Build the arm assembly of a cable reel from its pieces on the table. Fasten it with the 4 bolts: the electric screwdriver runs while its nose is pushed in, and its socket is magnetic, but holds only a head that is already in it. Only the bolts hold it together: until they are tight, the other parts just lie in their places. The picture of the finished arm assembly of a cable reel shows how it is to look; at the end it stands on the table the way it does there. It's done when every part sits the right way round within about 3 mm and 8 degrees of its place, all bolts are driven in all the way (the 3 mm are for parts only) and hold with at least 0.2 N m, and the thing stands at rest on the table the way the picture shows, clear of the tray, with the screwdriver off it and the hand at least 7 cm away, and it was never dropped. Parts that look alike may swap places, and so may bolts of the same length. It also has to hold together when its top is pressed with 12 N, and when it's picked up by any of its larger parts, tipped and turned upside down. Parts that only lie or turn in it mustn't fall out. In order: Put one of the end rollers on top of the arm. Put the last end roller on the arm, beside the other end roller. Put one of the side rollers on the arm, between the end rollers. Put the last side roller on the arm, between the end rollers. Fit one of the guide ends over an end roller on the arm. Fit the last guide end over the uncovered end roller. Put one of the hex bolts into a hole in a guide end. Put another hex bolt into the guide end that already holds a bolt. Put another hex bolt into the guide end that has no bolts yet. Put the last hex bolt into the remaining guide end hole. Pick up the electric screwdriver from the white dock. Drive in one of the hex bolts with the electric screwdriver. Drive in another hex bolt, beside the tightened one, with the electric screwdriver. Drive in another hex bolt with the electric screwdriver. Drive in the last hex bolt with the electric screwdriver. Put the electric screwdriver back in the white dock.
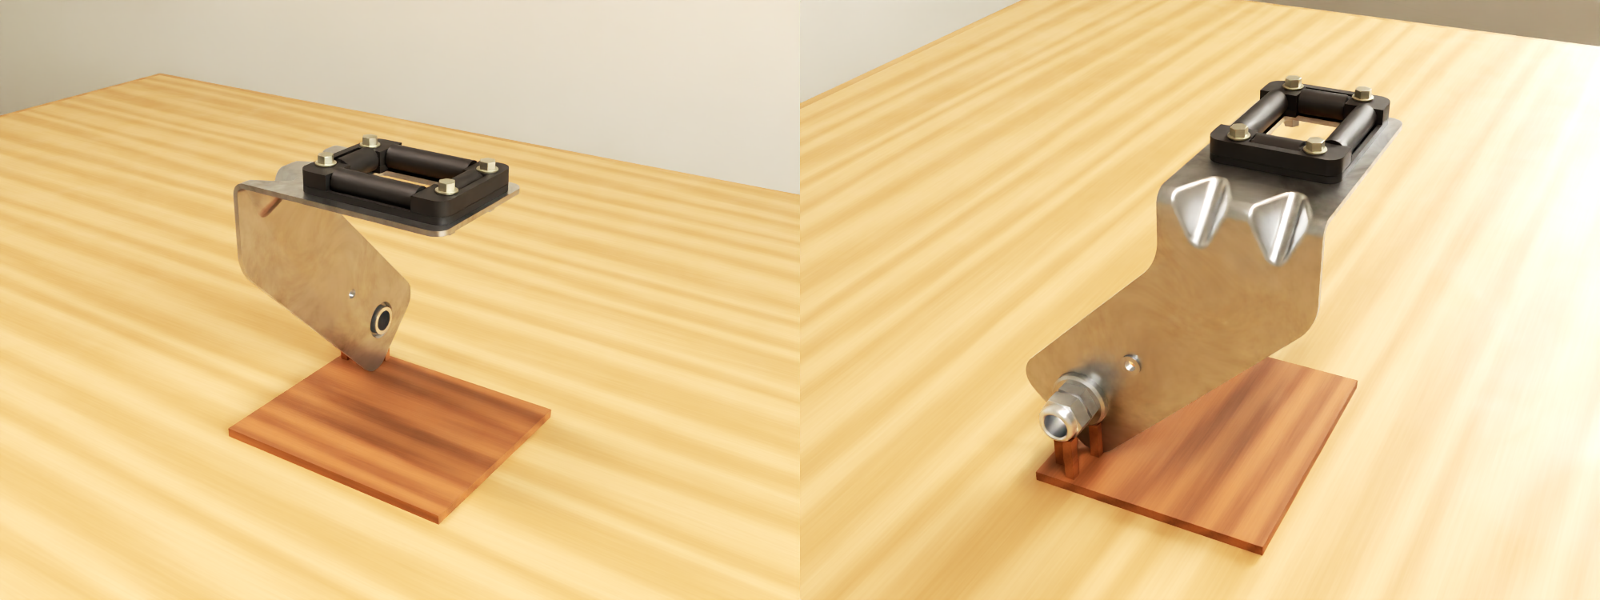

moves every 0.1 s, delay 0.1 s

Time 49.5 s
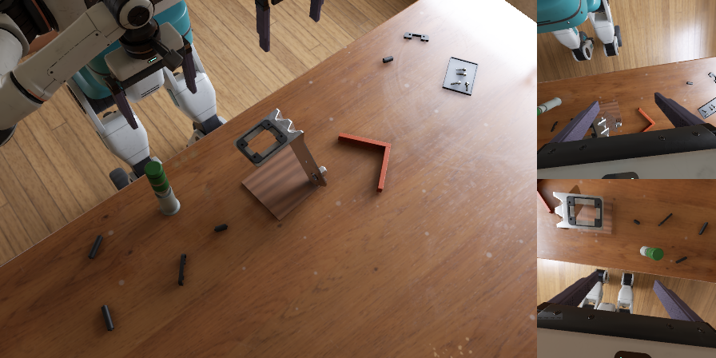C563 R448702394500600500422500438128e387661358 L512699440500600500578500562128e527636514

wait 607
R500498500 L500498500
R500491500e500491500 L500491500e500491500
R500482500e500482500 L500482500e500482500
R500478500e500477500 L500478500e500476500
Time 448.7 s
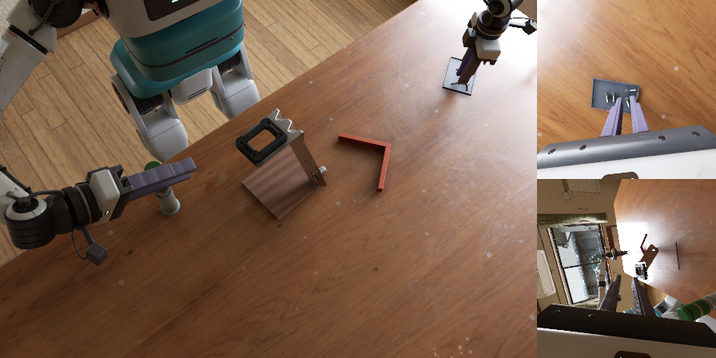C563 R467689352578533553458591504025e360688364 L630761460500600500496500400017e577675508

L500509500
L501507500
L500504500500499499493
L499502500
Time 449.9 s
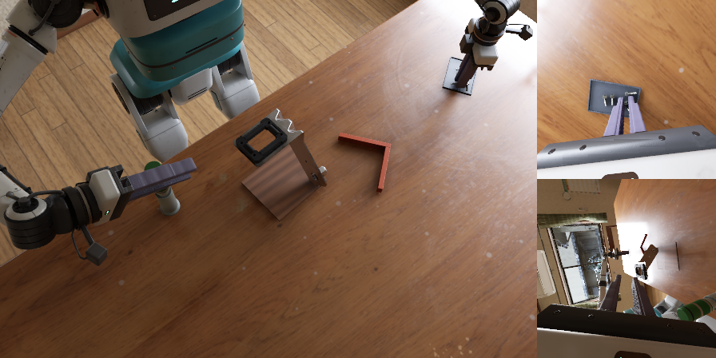C563 R467689352578533553458591504025e360688364 L631766460501600500497500400011e577677507

hold
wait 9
Le498510501
Re502502499
hold
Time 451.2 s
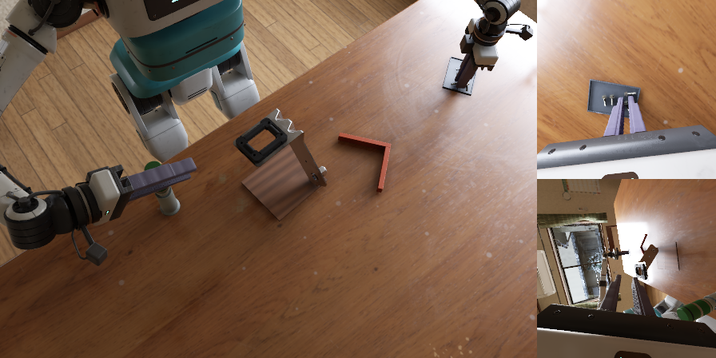C563 R467689352578533553458591504025e360688364 L631765459501600500497500400011e576679508

hold
hold
hold
L500500500
hold
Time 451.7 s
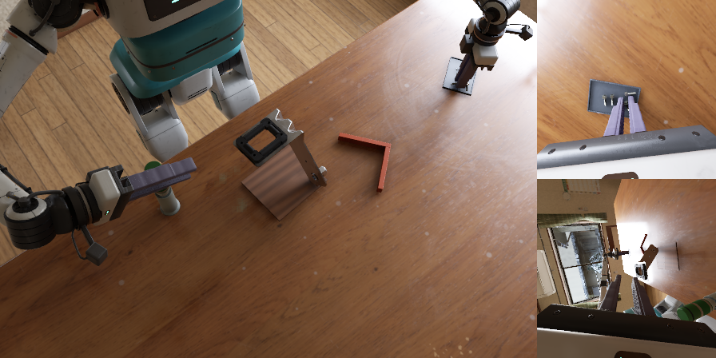C563 R467689352578533553458591504025e361689364 L631766460501600500497500400011e576680508

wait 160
L500498500500501501500
L499494500
L497487499499505502500
L495480498498510504500
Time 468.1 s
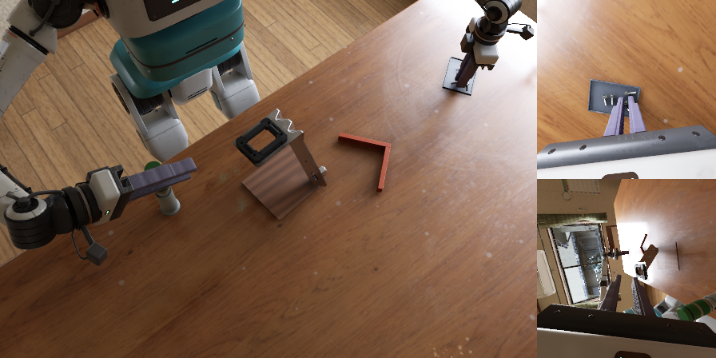C563 R467689352578533553458591504025e361689364 L630765460500600500496500400011e576680508

L488478493497515507500
L479478487496520509500
L469479481494523510500
L461479478493524510500
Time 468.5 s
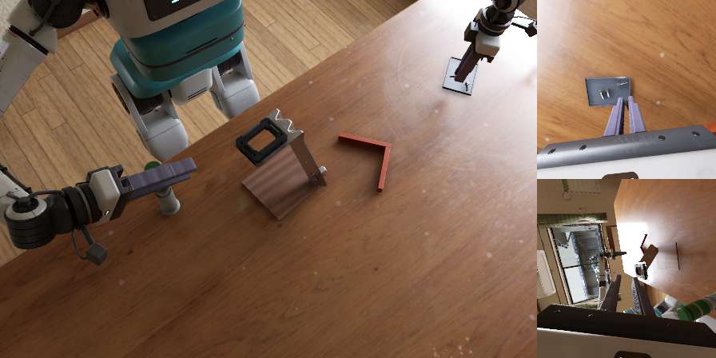C563 R467689352578533553458591504025e361689364 L627757457492600497479495402011e576678508

L458479476492523510500
L457481474491523510500
L457481473490523510500e501497497
L457481473489523509500
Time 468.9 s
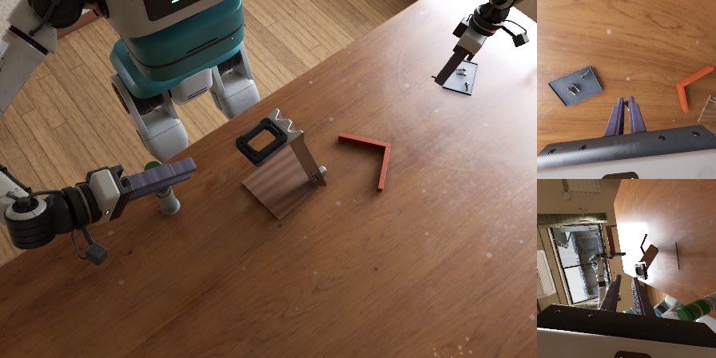C563 R467689352578533553458591504025e361689364 L607746446474596491444477420011e576677509

L458479474487522509500
L458479476486522509500
R500500500 L458480476486521508500
L457480475485521508500
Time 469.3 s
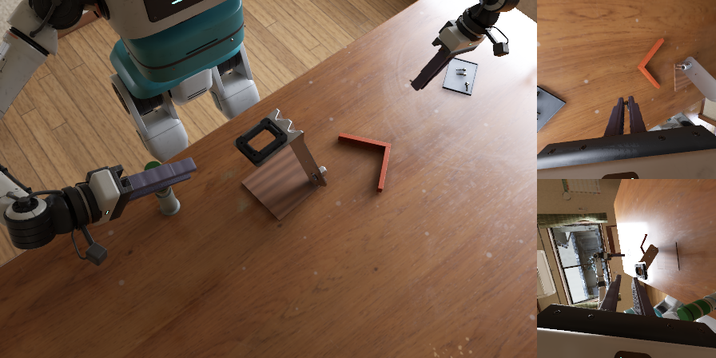C563 R467689352578533553458591504025e361689364 L589738434458590485425457450011e577676508

L457480474484521508500
L458480473484520507500
L458479473483518507500
L458479474482518507500
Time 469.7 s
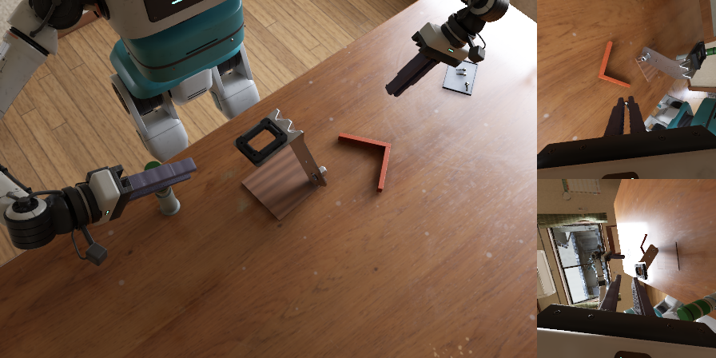C563 R467689352578533553458591504025e361689364 L570729423444580481420441487011e577678504

L458478474480518506500
L457478474480517506500
L457477475480516506500e499505488
L459477475479515506500
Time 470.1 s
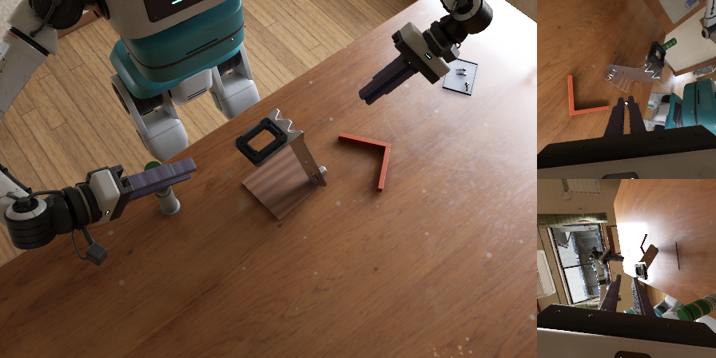C563 R467689352578533553458591504025e361689364 L551719411431568477428436527011e577681499

L459477475478514505500
L459478475477513505500
L459478475477512505500
L460478474476512505500
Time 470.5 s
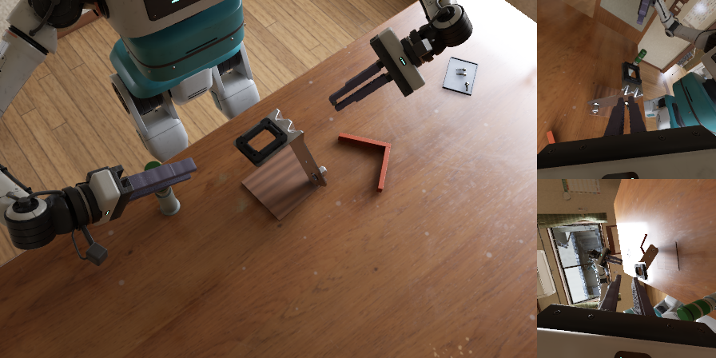C563 R467689352578533553458591504025e361689364 L533709400421554473442446561011e576685492

L461482474476511505500
L460486475476510505500
L460495476475508504500
L461505476474507504500e487525482
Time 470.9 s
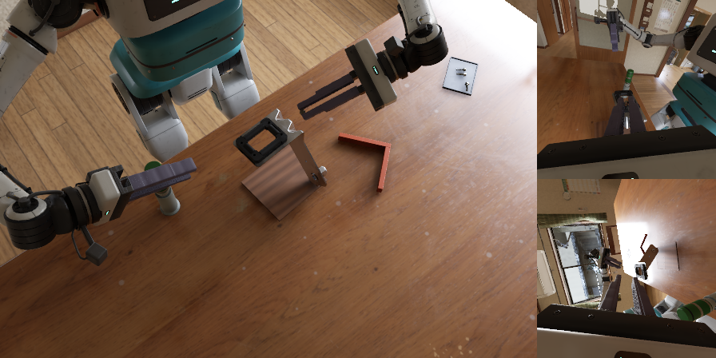C563 R467689352578533553458591504025e361689364 L515701389412538471458470586011e573692482

L463513476475506504500
L466517477477505503500
L473517482482503502500
L482516489488502501500
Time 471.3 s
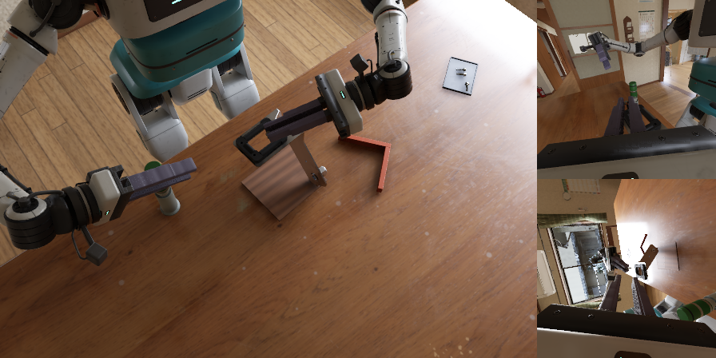C563 R467689352578533553458591504025e361689364 L499705378407521469468503595011e566704473

L491512495493501501500
L497508499
L500504500
hold
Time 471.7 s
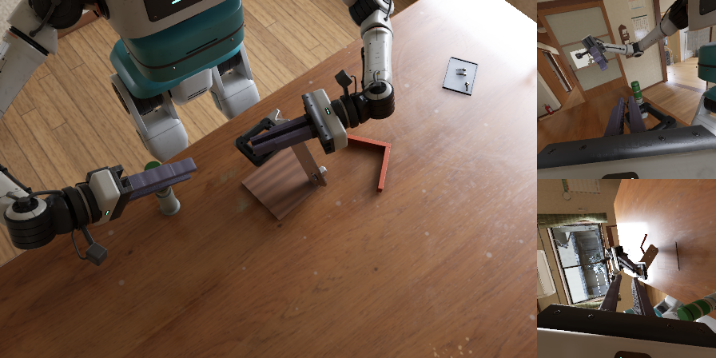C563 R467689352578533553458591504025e361689364 L493711375407516468470514594011e561710471

L500501500
hold
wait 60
L499501501
L499502501
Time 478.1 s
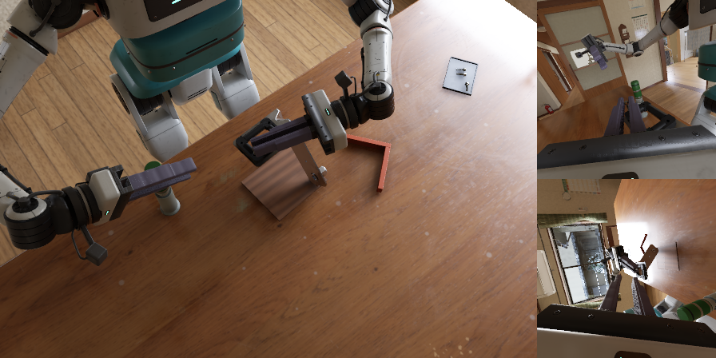C563 R467689352578533553458591504025e361689364 L493711375407516468470514594011e561710471

L500503500
hold
L500502500
L500502500
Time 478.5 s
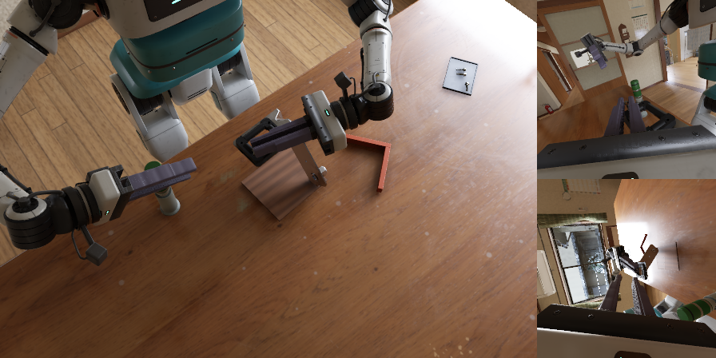C563 R467689352578533553458591504025e361689364 L493712375407516468470514594011e561710471

L500502500
L500502500
L500503500
L500505500
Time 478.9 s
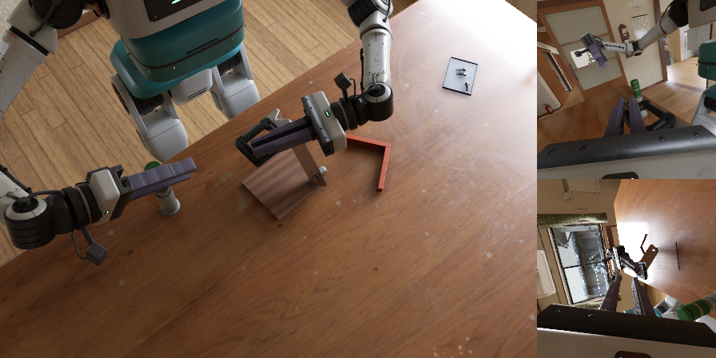C563 R467689352578533553458591504025e361689364 L493713375407516468470514594011e561711471

L500506500
L500500500500500500500
hold
hold
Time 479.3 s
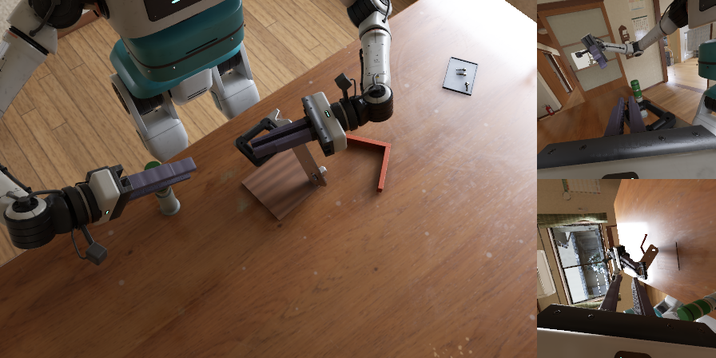C563 R467689352578533553458591504025e361689364 L493713375406515468470514594011e560711472

hold
hold
hold
hold
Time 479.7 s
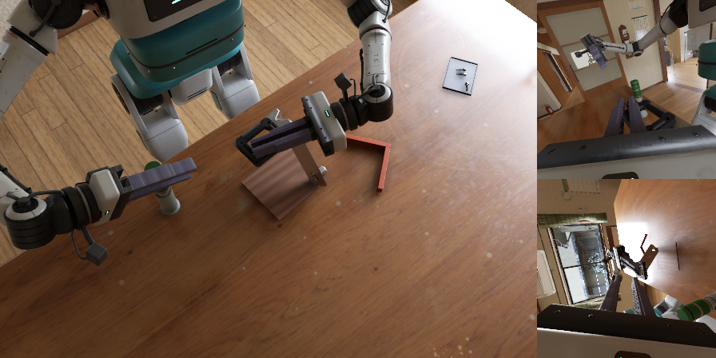C563 R467689352578533553458591504025e361689364 L493713375406515468470514594011e561711471

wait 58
L500498500
L499497500
hold
L500501500
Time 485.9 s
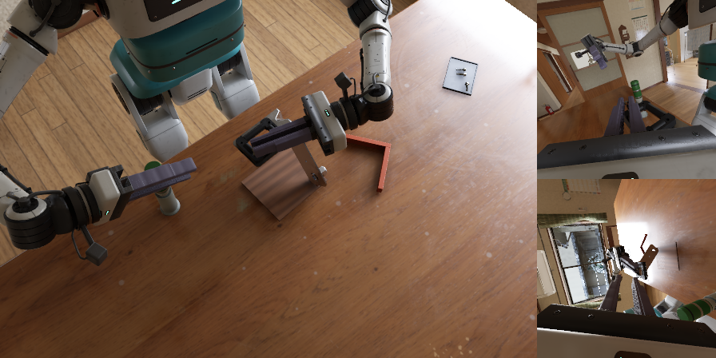C563 R467689352578533553458591504025e361689364 L493712375406515468470514594011e561711471

L500503500
L500503500
L500502500
L500502500
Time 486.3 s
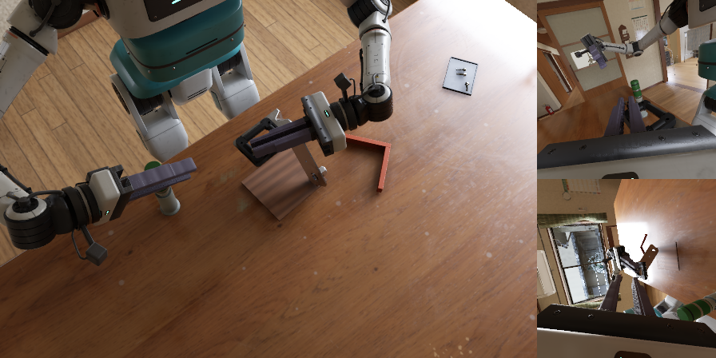C563 R467689352578533553458591504025e361689364 L493713375406515468470514594011e561711472

L500502500
L500503500
L500503499
L500503499
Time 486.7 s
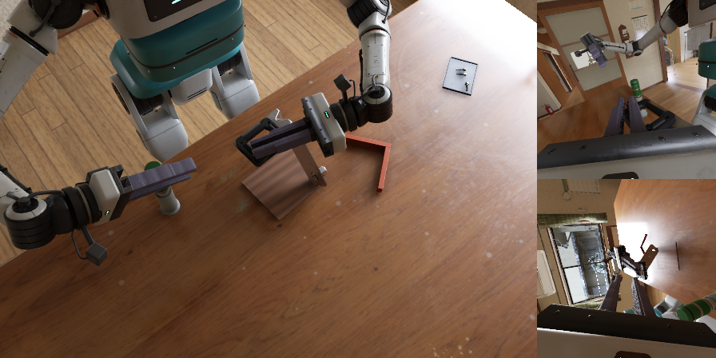C563 R467689352578533553458591504025e361689364 L493714375406515468470514594011e560711472

hold
hold
hold
hold
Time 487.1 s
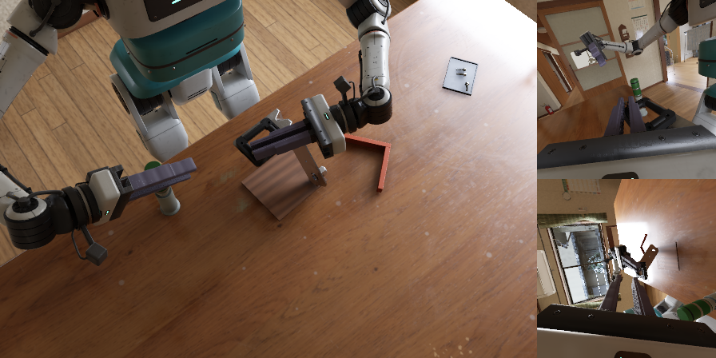C563 R467689352578533553458591504025e361689364 L493715375406515468470514594011e560712471

Le495506500
hold
hold
hold
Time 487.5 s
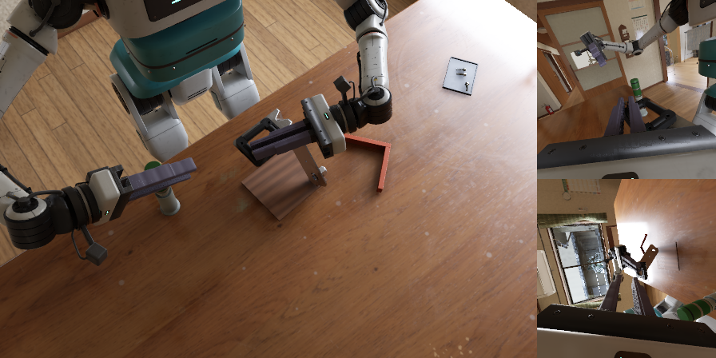C563 R467689352578533553458591504025e361689364 L493714375406515468470514594011e559713471

hold
hold
hold
hold
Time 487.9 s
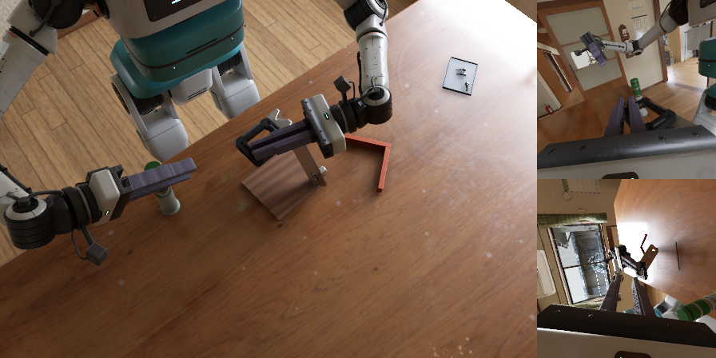C563 R467689352578533553458591504025e361689364 L493715375406515468470514594011e559713471

hold
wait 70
L500500500500500500515
L500500500500500500506
hold
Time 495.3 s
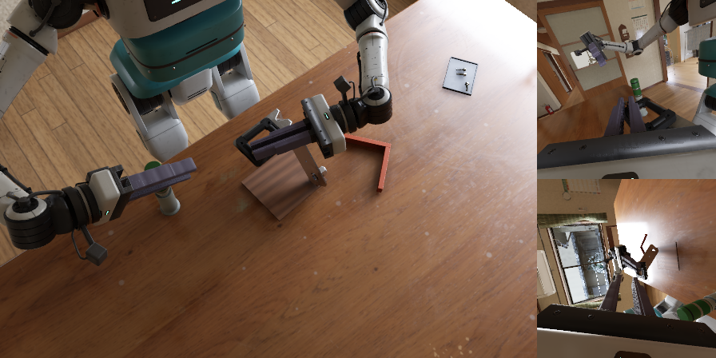C563 R467689352578533553458591504025e361689364 L493715375406515468470514594011e559713471

hold
hold
hold
L500499500
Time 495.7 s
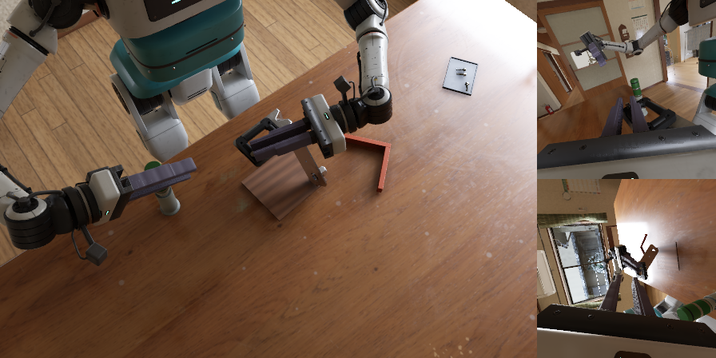C563 R467689352578533553458591504025e361689364 L493715375406515468470514594017e559713471

L500496500501500500500
L500491500503500500500
L501486501508499500500
L505484502514497500500
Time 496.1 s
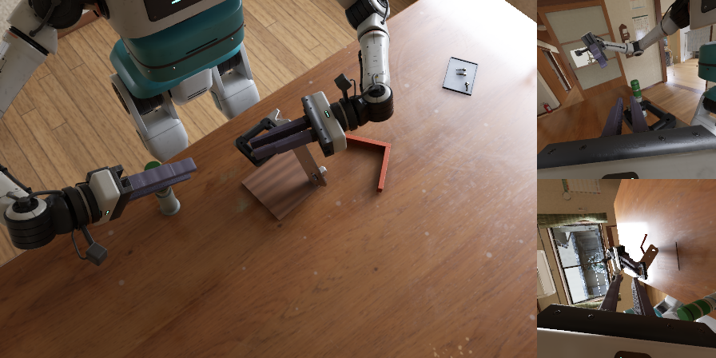C563 R467689352578533553458591504025e361689364 L493712375407516468470510595017e559712471

L514486504521495500500
L523490507527494500500
L531495511530493500500
L537499513530491501500
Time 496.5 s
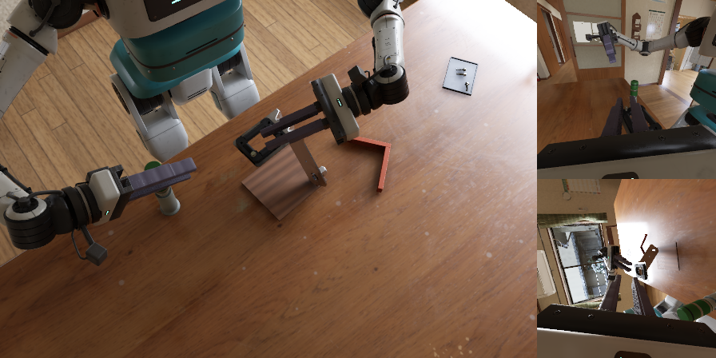C563 R467689352578533553458591504025e361689364 L501707378409527469462478590017e566704472

L540500514530490500500
L540501514529490500500
L540501513529489500500
L540502512529487500500
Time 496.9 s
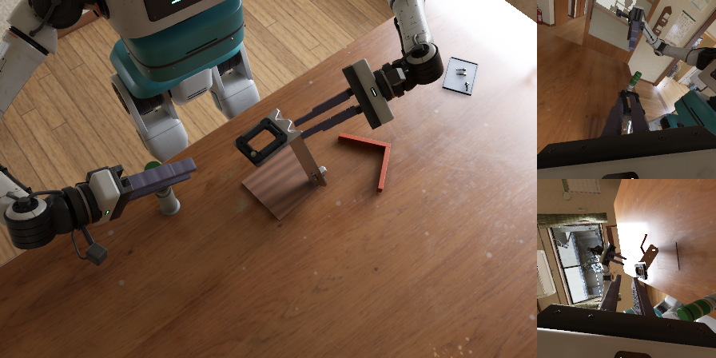C563 R467689352578533553458591504025e361689364 L518707384414541470450442565017e572693477

L540502513528486499500
L540503515528486499500
L540504516527484499500
L537507518526483498500
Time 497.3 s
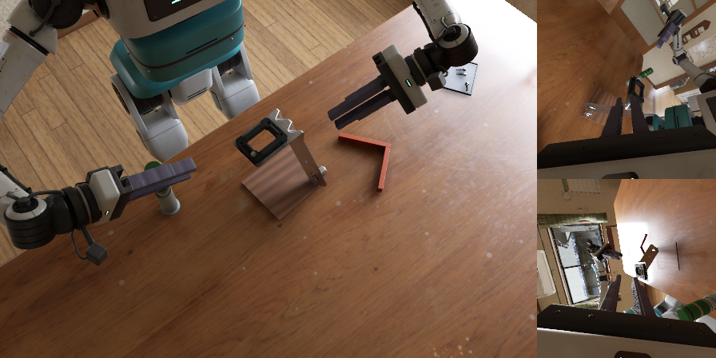C563 R467689352578533553458591504025e361689364 L536708390420554473441423522017e575685481

L535511520526483498500
L534514521526482498500
L533516523525481498500
L532517524524480498500
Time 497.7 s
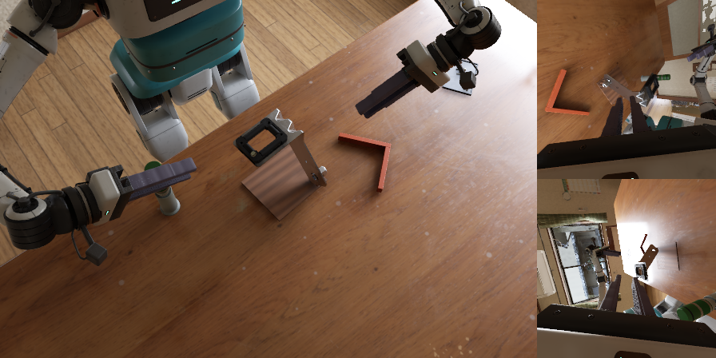C563 R467689352578533553458591504025e361689364 L552713399429566475439425475017e577679486

L532518524523479498500
L533517523522479497500
L533517523522478497500
L533518523521477497500
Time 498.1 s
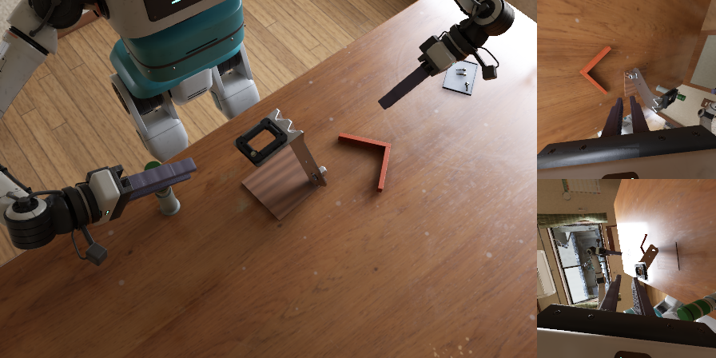C563 R467689352578533553458591504025e361689364 L566720410439576479453443433017e578676492

L533518523520476496500
L533519524519476496500
L532519523518475496500
L533519523518475496500
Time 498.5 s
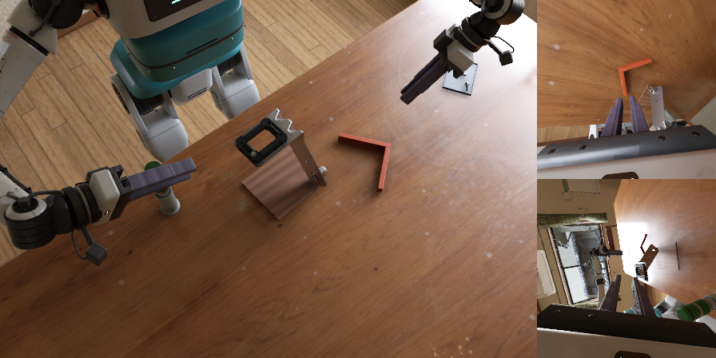C563 R467689352578533553458591504025e361689364 L579728419448584482477466409017e578674497

L534517524517474495500
L533516525516473495500
L532516525515473494500
L533517524514473494500e500495508
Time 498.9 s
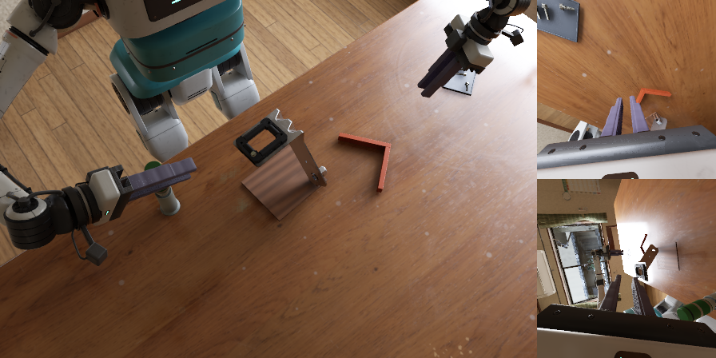C563 R467689352578533553458591504025e361689364 L595736431462592487520494402017e578673501

Re500500500 L533517523513472494500
L534517524512472493500e499499507
Re500498501 L534519525511472493500
L533520525510471493500e499504505
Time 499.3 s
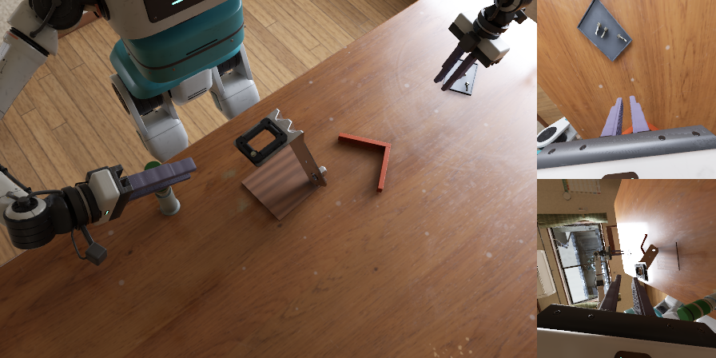C563 R467689352578533553458591504025e361690364 L610744442475597492559508419017e578672504

L533517523508471492500
L533516524508471492500
L534514523507471492500
L532515522505472492500
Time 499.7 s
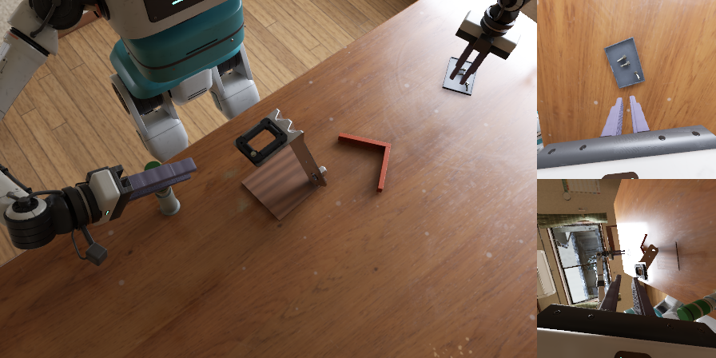C563 R467689352578533553458591504025e361690364 L624751452489599497589508454017e577673505

L527516519504477492500
L521515515503483494500
L512512508501490497500
L505508503500496498500
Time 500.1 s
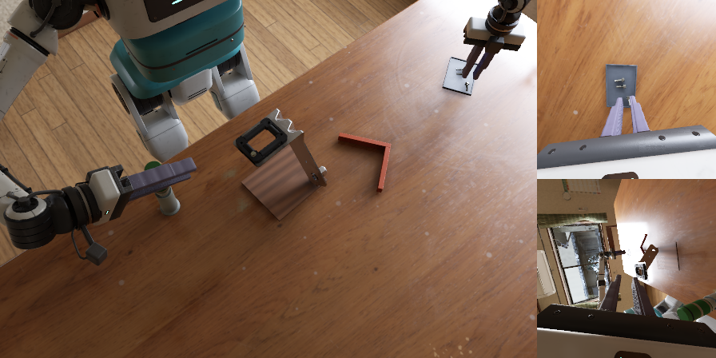C563 R467689352578533553458591504025e361690364 L635758460499600500599501485017e577675505

L501503500500499499500
L500501501
L500500500
hold
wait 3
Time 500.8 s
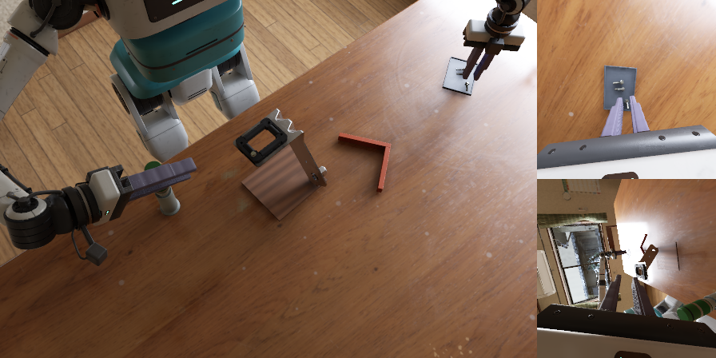C563 R467689352578533553458591504025e361690364 L636760460500600500599500487017e577676505

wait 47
L500502500
L500504500
L500507500
L500509500501500499500
L500510500
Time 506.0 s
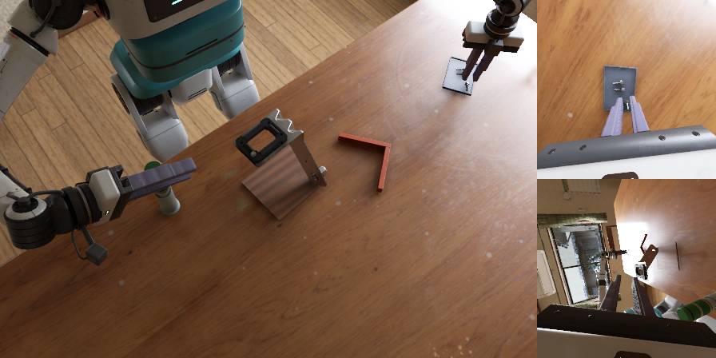C563 R467689352578533553458591504025e361690364 L636761461499600500599501487017e577676504

L500509500500501500500
L500506501
L500504500500500500493
hold
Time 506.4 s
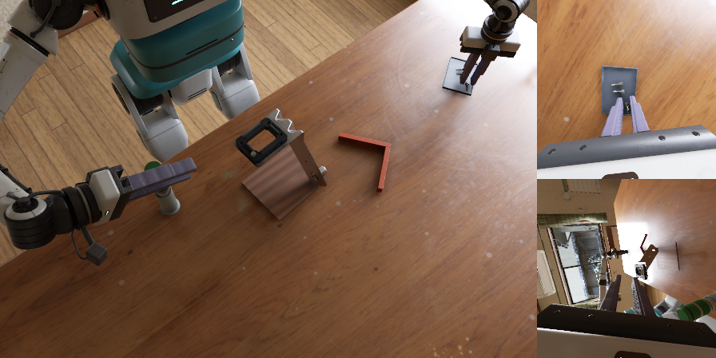C563 R467689352578533553458591504025e361690364 L636765461500600501599500486017e577678503

hold
L500500500500500500504
hold
L500500500500500500504
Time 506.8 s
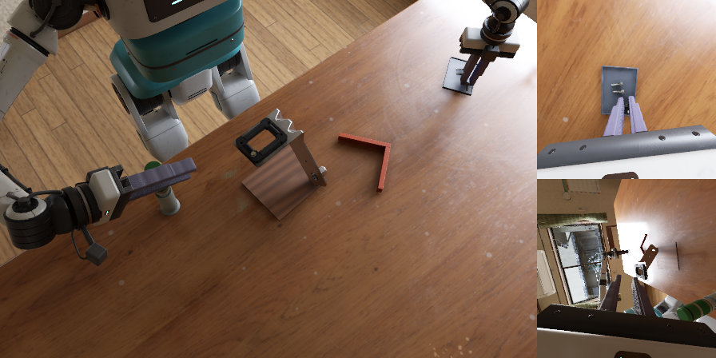C563 R467689352578533553458591504025e361690364 L636765461500600501599500486011e577678503

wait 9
Le498510502
hold
hold
hold
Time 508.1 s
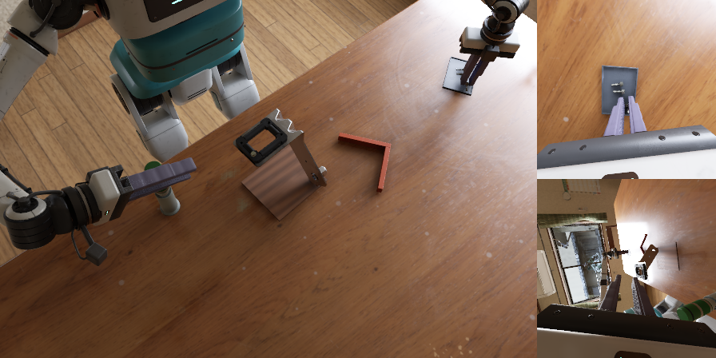C563 R467689352578533553458591504025e361690364 L635765461500600501599500486011e577680504

hold
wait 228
L500498500
L500495500500501500500
L498489499499505501500
